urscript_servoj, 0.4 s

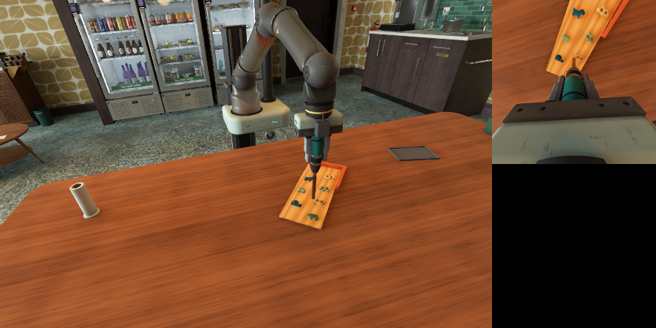R joints -9 47 -10 65 8 67 9, 694 50 176, 2 1 -100, 17 99 2, 33. Torso joints 472. Base. Camera 1218 -241 522, -84 15 -53, 22 97 -8
servoj([-0.1592, 0.8157, -0.1659, 1.1386, 0.1473, 1.1726, 0.1601])
rq_move(179)
set_torso([0.472])
set_base([0.000, 0.000, 0.0000])

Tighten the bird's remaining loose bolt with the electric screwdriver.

servoj([-0.1235, 0.8254, -0.1344, 1.1435, 0.1989, 1.1593, 0.1416])
rq_move(202)
